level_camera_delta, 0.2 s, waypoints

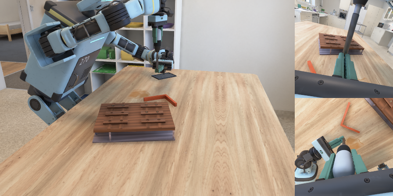R 51 213 1314, 0 100 0, -57 0 -82, 36. L 53 379 1323, -34 8 -94, -94 -1 34, 3. Base. Camera 1286, 0 38 93, 100 1 0

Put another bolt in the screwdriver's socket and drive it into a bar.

R500506500500501500465 L500498500499500500503 B500499500
